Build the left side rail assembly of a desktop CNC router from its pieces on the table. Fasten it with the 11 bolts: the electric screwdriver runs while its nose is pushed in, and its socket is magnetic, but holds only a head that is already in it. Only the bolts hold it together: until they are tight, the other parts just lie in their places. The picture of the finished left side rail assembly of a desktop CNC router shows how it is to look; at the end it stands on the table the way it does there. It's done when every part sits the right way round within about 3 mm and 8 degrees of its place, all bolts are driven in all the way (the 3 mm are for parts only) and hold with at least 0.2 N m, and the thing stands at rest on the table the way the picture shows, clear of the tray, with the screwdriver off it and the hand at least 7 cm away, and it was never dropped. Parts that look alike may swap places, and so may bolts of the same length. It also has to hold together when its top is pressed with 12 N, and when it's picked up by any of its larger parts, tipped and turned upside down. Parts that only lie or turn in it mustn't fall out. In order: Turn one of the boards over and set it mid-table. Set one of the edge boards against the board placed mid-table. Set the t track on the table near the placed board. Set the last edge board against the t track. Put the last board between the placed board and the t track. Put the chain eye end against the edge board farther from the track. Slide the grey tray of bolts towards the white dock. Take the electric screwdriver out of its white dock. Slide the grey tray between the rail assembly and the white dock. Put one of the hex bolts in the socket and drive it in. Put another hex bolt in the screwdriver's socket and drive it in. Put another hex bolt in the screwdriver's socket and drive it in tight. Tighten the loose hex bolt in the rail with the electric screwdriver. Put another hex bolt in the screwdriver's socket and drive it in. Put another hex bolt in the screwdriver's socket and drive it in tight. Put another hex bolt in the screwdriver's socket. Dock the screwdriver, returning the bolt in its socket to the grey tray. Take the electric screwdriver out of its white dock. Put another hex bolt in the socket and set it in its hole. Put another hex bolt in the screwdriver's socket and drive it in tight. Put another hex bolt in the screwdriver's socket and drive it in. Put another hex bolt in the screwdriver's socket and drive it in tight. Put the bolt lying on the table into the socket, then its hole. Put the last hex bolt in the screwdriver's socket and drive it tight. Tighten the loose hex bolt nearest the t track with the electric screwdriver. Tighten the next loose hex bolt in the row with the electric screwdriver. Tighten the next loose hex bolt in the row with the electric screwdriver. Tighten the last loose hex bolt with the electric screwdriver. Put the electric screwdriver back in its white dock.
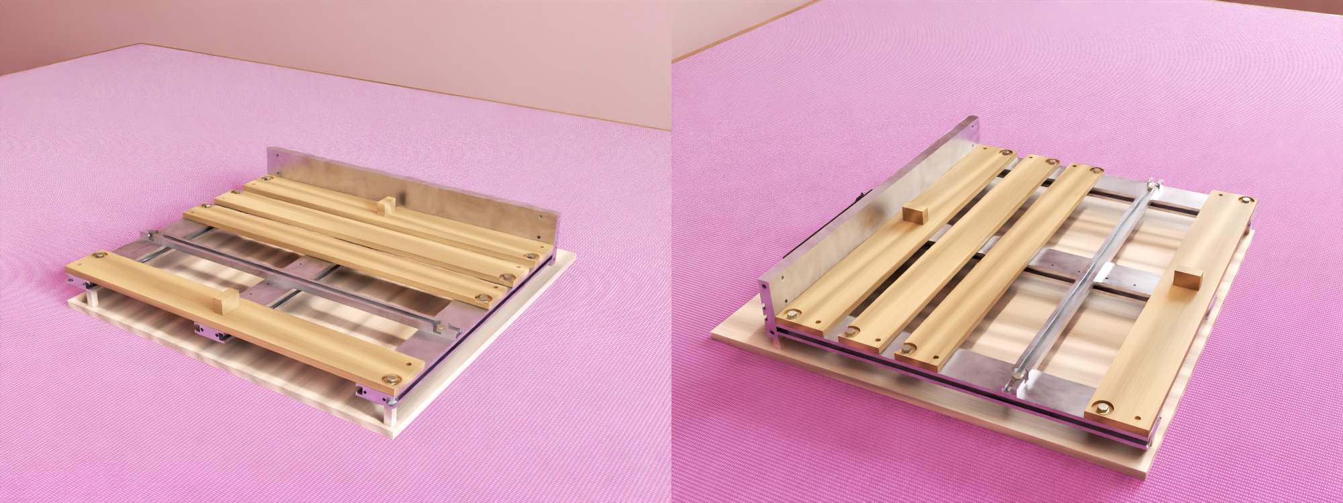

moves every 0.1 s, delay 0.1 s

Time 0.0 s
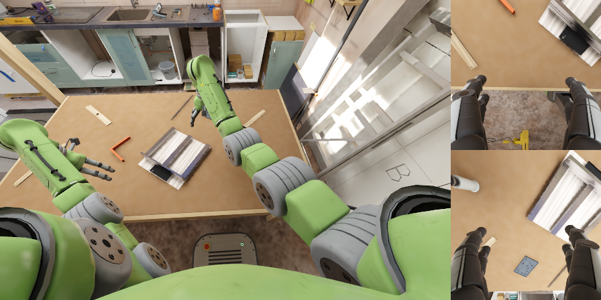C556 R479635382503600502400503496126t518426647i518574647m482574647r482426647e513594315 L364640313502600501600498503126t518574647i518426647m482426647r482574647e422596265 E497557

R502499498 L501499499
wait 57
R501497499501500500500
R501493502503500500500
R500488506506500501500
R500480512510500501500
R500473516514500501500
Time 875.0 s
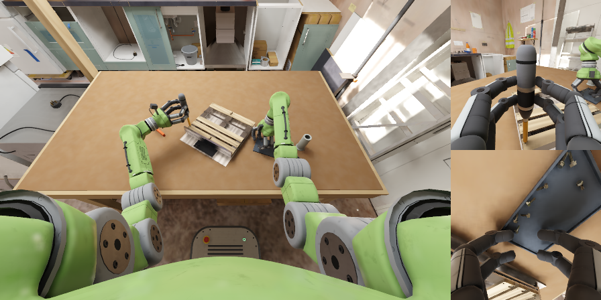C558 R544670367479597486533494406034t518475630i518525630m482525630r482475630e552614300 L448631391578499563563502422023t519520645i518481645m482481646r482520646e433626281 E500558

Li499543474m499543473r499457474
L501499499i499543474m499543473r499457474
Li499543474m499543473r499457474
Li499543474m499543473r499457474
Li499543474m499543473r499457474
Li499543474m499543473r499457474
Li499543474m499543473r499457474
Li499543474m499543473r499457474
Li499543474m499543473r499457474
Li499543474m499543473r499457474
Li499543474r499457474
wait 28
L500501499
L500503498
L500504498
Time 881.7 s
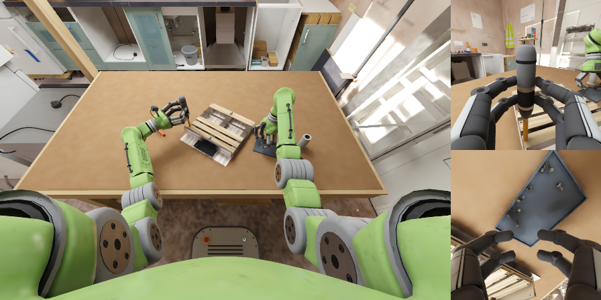C558 R545663365479597487533494406034t518475630i518525630m482525630r482475630e552612298 L448634392578499563563503422023t518520645i518481645m482481645r482520646e433626282 E500558

hold
hold
L500505498
hold
hold
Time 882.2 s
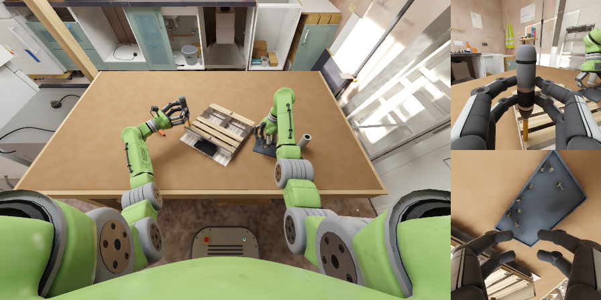C558 R545663365479597487533494406034t518475630i518525630m482525630r482475630e552612298 L448634392578499563563503422023t518520645i518481645m482481645r482520646e433626282 E500558

hold
hold
L500505499
hold
hold
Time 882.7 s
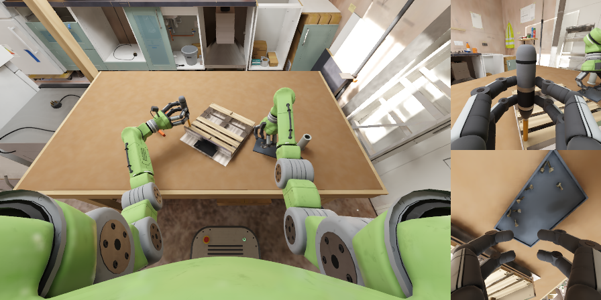C558 R545663365479597487533494406034t518475630i518525630m482525630r482475630e552612298 L447634392578499563563503422023t518520645i518481645m482481645r482520646e433626282 E500558

Li500542475m500542474r500456473
L501505498t500467482i500539477m500539477r500454471
L501505498
Lt500468483i500540477
Li500541476m500541476
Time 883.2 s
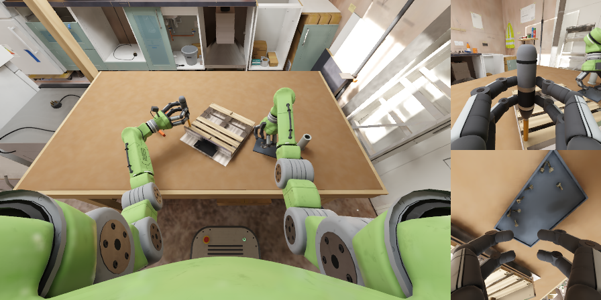C558 R545663365479597487533494406034t518475630i518525630m482525630r482475630e552612298 L447634392578499563563503422023t518520646i518482645m482482645r482521646e433626282 E500558

Lm500541475r500455472
Li500542475
hold
hold
hold
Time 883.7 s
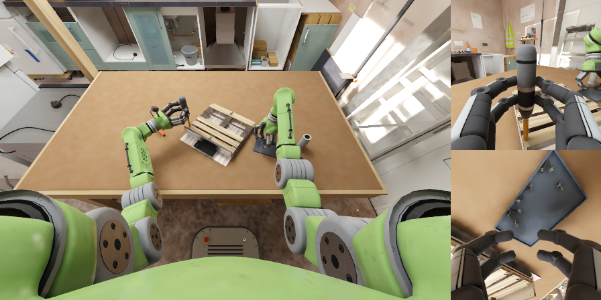C558 R545663365479597487533494406034t518475630i518525630m482525630r482475630e552612298 L448634392578499563563503422023t519520646i518481645m482482645r482521646e433626282 E500558

hold
hold
hold
hold
hold
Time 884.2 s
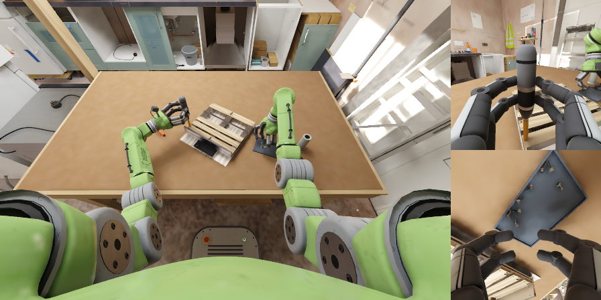C558 R545663365479597487533494406034t518475630i518525630m482525630r482475630e552612298 L448634392578499563563503422023t519520646i518481645m482482645r482521646e433626282 E500558

hold
hold
hold
hold
hold
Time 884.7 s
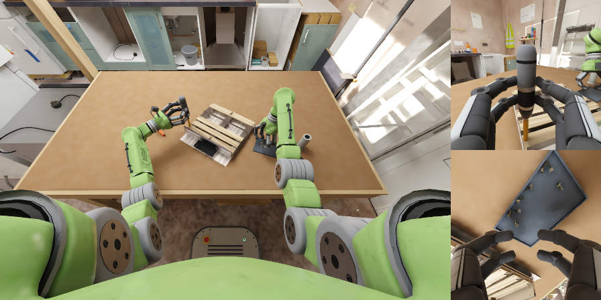C558 R545663365479597487533494406034t518475630i518525630m482525630r482475630e552612298 L448634392578499563563503422023t519520646i518481645m482482645r482521646e433626282 E500558

hold
hold
hold
hold
hold
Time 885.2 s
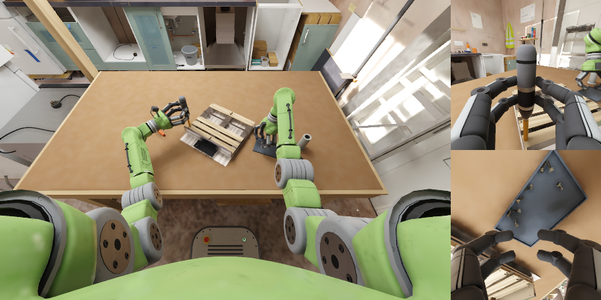C558 R545663365479597487533494406034t518475630i518525630m482525630r482475630e552612298 L448634392578499563563503422023t519520646i518481645m482482645r482521646e433626282 E500558

Lm500541476
hold
hold
hold
hold
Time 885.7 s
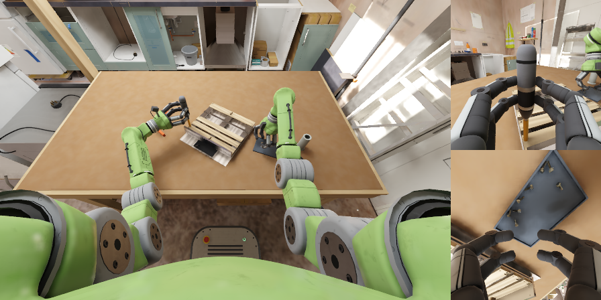C558 R545663365479597487533494406034t518475630i518525630m482525630r482475630e552612298 L448634392578499563563503422023t519520646i518481645m482482645r482521646e433626282 E500558

hold
hold
hold
Li500541476
hold
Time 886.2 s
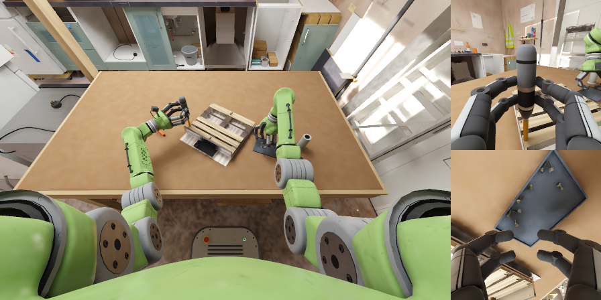C558 R545663365479597487533494406034t518475630i518525630m482525630r482475630e552612298 L448634392578499563563503422023t519520646i518481645m482482645r482521646e433626282 E500558

hold
hold
hold
hold
hold
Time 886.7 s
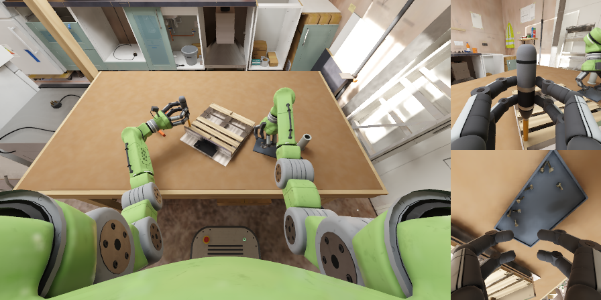C558 R545663365479597487533494406034t518475630i518525630m482525630r482475630e552612298 L448634392578499563563503422023t519520646i518481645m482482645r482521646e433626282 E500558

hold
hold
hold
hold
Lr500455471
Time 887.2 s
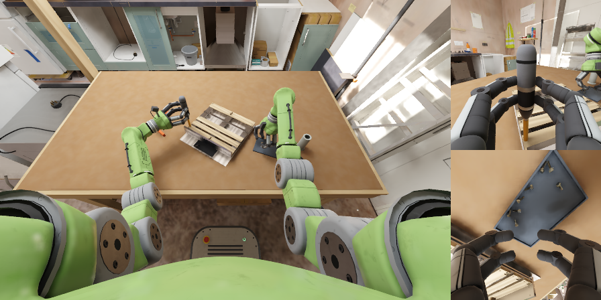C558 R545663365479597487533494406034t518475630i518525630m482525630r482475630e552612298 L448634392578499563563503422023t519520646i518481645m482482645r482521646e433626282 E500558

hold
hold
hold
hold
hold
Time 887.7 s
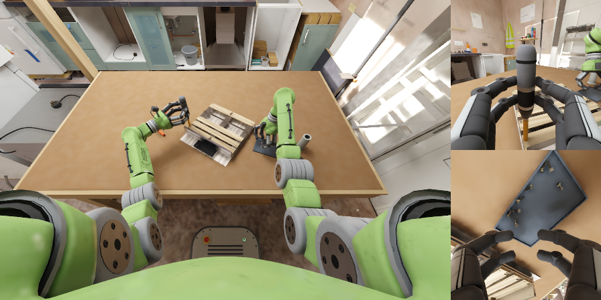C558 R545663365479597487533494406034t518475630i518525630m482525630r482475630e552612298 L448634392578499563563503422023t519520645i518481645m482482645r482520646e433626282 E500558

hold
hold
hold
hold
hold
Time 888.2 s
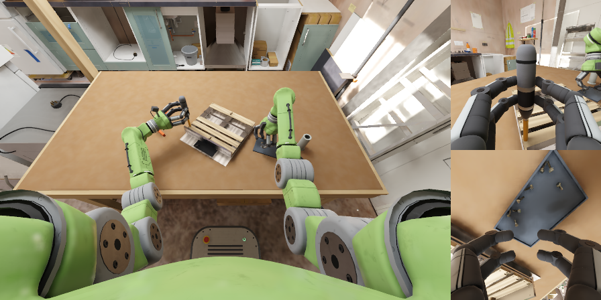C558 R545663365479597487533494406034t518475630i518525630m482525630r482475630e552612298 L448634392578499563563503422023t519520645i518481645m482482645r482520646e433626282 E500558

hold
hold
hold
hold
hold
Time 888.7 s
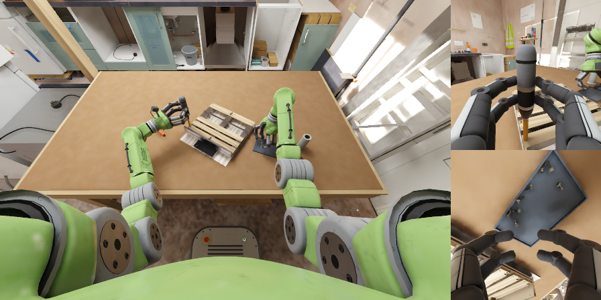C558 R545663365479597487533494406034t518475630i518525630m482525630r482475630e552612298 L448634392578499563563503422023t519520645i518481645m482482645r482520646e433626282 E500558

hold
hold
hold
hold
hold
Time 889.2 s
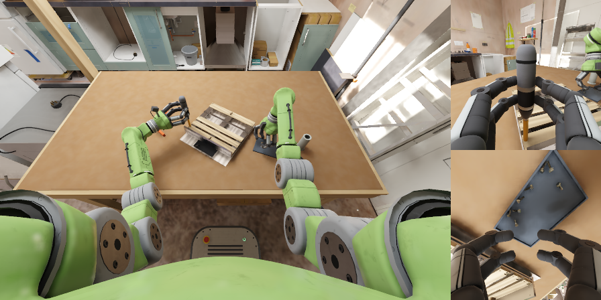C558 R545663365479597487533494406034t518475630i518525630m482525630r482475630e552612298 L448634392578499563563503422023t519520645i518481645m482481645r482520646e433626282 E500558

hold
hold
hold
hold
hold
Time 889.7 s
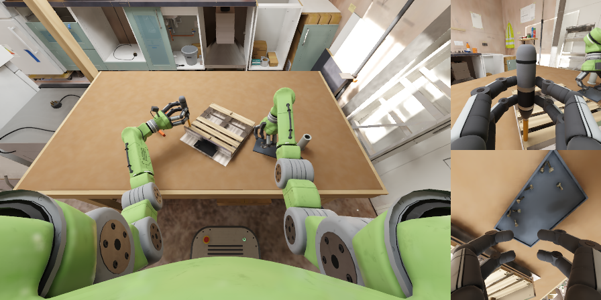C558 R545663365479597487533494406034t518475630i518525630m482525630r482475630e552612298 L448634392578499563563503422023t519520645i518481645m482481645r482520646e433626282 E500558

hold
hold
hold
hold
hold
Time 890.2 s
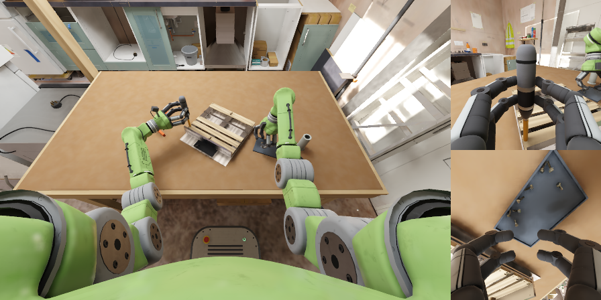C558 R545663365479597487533494406034t518475630i518525630m482525630r482475630e552612298 L448634392578499563563503422023t519520645i518481645m482481645r482520646e433626282 E500558

hold
hold
hold
hold
hold
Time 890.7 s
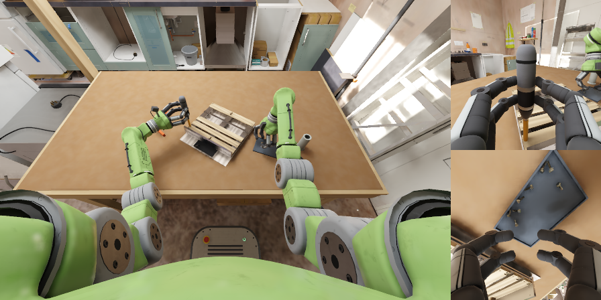C558 R545663365479597487533494406034t518475630i518525630m482525630r482475630e552612298 L448634392578499563563503422023t519520645i518481645m482481645r482520646e433626282 E500558

Lm501541476
Li501542475m501541476
Li501542475m501541476
Li501542475m501541476
Lm501541476
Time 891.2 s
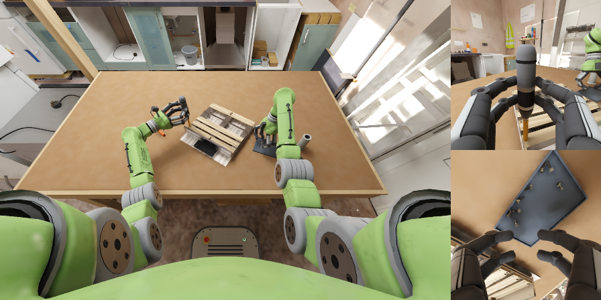C558 R545663365479597487533494406034t518475630i518525630m482525630r482475630e552612298 L448634392578499563563503422023t519520645i518481645m482481645r482520646e433626282 E500558

Lm501541476
Lm501541476r501455471
Lm501541476r501455471
Lm501541476r501455471
Lm501541476r501455471
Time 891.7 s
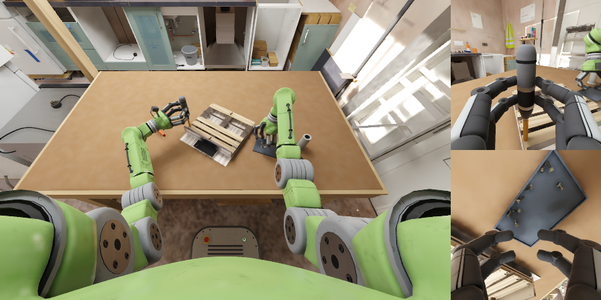C558 R545663365479597487533494406034t518475630i518525630m482525630r482475630e552612298 L448634392578499563563503422023t519520645i518481645m482481645r482520646e433626282 E500558

Lm501541476r501455471
Lm501541476r501455471
Lm501541476r501455471
Li501542475m501541476r501455471
Li501542475m501541476r501455471
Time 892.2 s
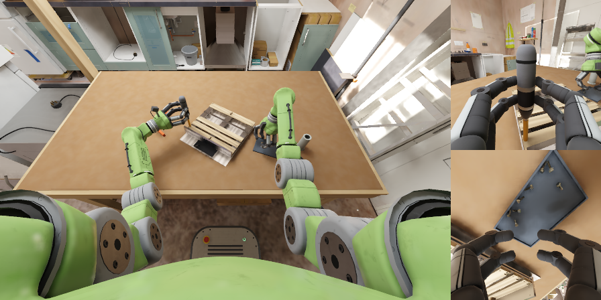C558 R545663365479597487533494406034t518475630i518525630m482525630r482475630e552612298 L448634392578499563563503422023t519520645i518481645m482481645r482520646e433626282 E500558

Li501542475m501541476r501455471
Li501542475m501541476r501455471
Li501542475m501541476r501455471
Li501542475m501541476r501455471
Li501542475m501541476r501455471
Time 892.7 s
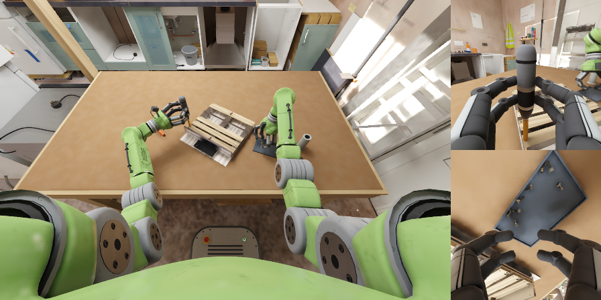C558 R545663365479597487533494406034t518475630i518525630m482525630r482475630e552612298 L448634392578499563563503422023t519520645i518481645m482481645r482520646e433626282 E500558

Li501542475m501541476r501455471
Li501542475m501541476r501455471
Li501542475m501541476r501455471
Li501542475r501455471
Li501542475r501455471
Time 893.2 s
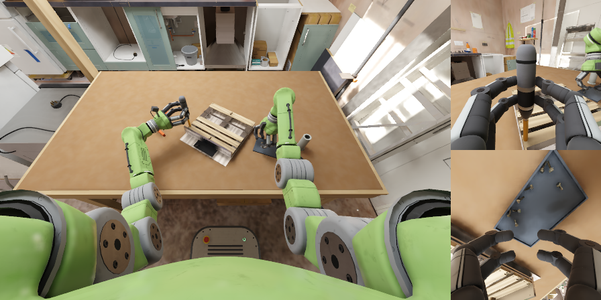C558 R545663365479597487533494406034t518475630i518525630m482525630r482475630e552612298 L448634392578499563563503422023t519520645i518481645m482481645r482520646e433626282 E500558

Li501542475r501455471
Li501542475r501455471
Li501542475r501455471
Lt500469483i501542475r501455471
Li501542476m501541477r501455471
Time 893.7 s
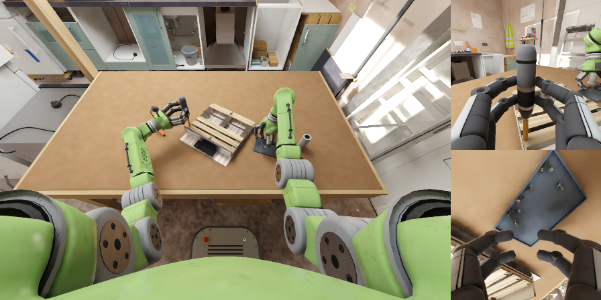C558 R545663365479597487533494406034t518475630i518525630m482525630r482475630e552612298 L448634392578499563563503422023t519520645i518481645m482481645r482520646e433626282 E500558

Li501542475r501455471
Li501542475m501541476r501455471
Li501543474m501542475r501456472
Li501543474m501542475r501456472
Li501543474m501542475r501456472
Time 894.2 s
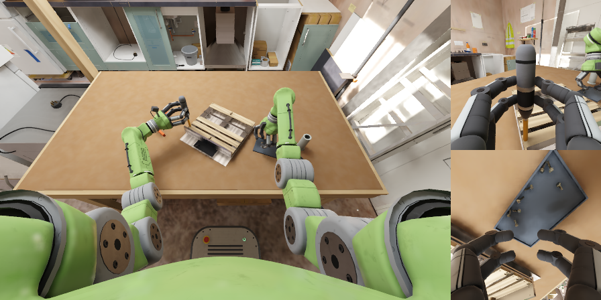C558 R545663365479597487533494406034t518475630i518525630m482525630r482475630e552612298 L448634392578499563563503422023t519519645i518480646m482481646r482520646e433626282 E500558

Li501543474m501542475r501456472
Lt499470484i501543474m501542475r501456472
Li501543474m501542475r501456472
Li501543474m501542475r501456472
L500503498i501543474m501542475r501456472
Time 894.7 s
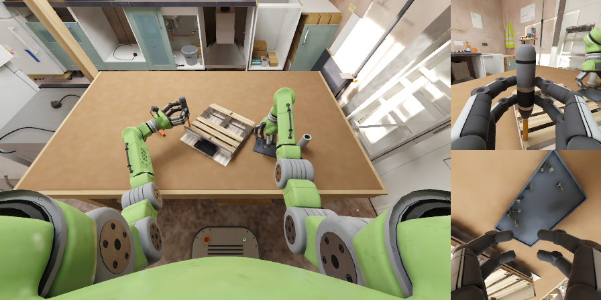C557 R545663365479597487533494406034t518475630i518525630m482525630r482475630e552612298 L448634392578499563563503422023t518519645i518480646m482481646r482520646e433626282 E500558

L500498498i501543474m501542475r501456472
L500492498t500470484i501543474m501542475r501456472
L500485498i501543474m501542475r501456472
L499477499i501543474m501543475r501456472
L499475498i501543474m501543475r501457472
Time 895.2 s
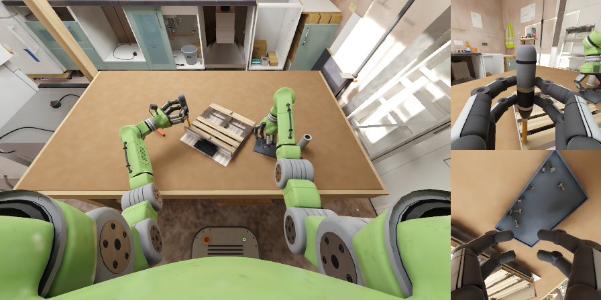C558 R545664365479597486533494406034t518475630i518525630m482525630r482475630e552612297 L448630391578499563563502422023t518519645i518480646m482481646r482519645e433626280 E500558

L500481498i501543474r501457472
L500486499i501543474m501543474r501457472
L501492500i501543474m501543474r501457473
Li501543474m501543474r501457473
Li501543474m501543474r501457473
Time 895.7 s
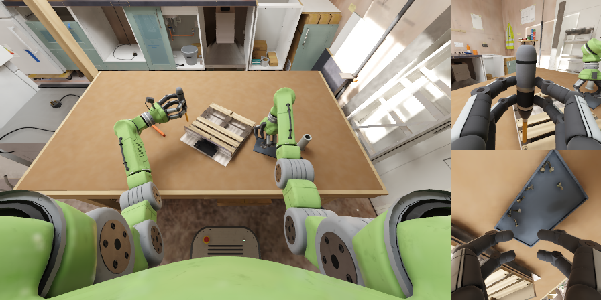C558 R545663365479597486533494406034t518475630i518525630m482525630r482475630e552612298 L447623391578499563563502422023t518519645i518480646m482480646r482519645e433624281 E500558

L500499498i501543474m501543474r501457473
Li501543474m501543474r501457473
Li501543474m501543474r501457473
Li501543474m501543474r501457473
Li501543474m501543474r501457473
Lm501543474r501457473
Lm501543474
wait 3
R500499499500502500500
